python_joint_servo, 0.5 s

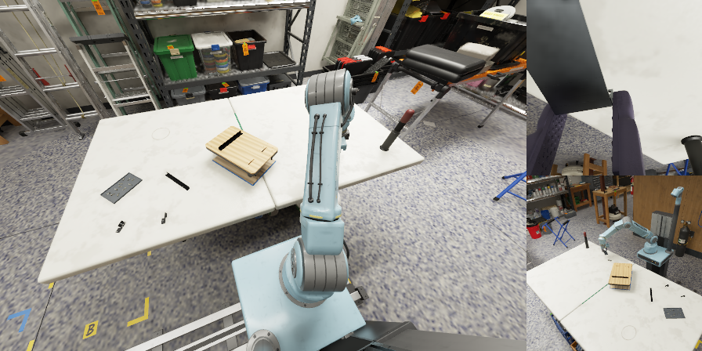R joints 21 46 -28 91 -1 51 52, 487 -389 93, -8 -19 -98, 91 -41 1, 38. Torso joints 455. Base. Camera 11 159 676, 59 -21 -78, -34 -94 0
arm.servo_j([0.363, 0.802, -0.492, 1.588, -0.021, 0.884, 0.902])
arm.gripper.move(0.038)
torso.move(0.455)
base.move(0.000, 0.000, 0.000)

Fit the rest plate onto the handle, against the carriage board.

arm.servo_j([0.059, 0.737, -0.603, 1.695, -0.017, 0.984, 1.255])
arm.gripper.move(0.029)
